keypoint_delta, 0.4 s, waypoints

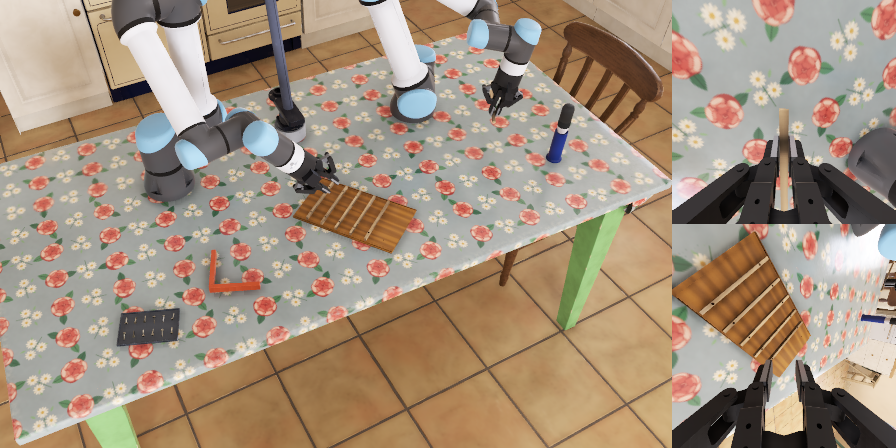R -38 1215 1274, 56 79 26, 71 -62 34, 26. L 479 1278 1668, -16 99 2, -98 -16 10, 9. Camera 2151, -1 73 68, 100 1 0

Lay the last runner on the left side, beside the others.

R578526531522485509516477506 L428493398460484484440489493
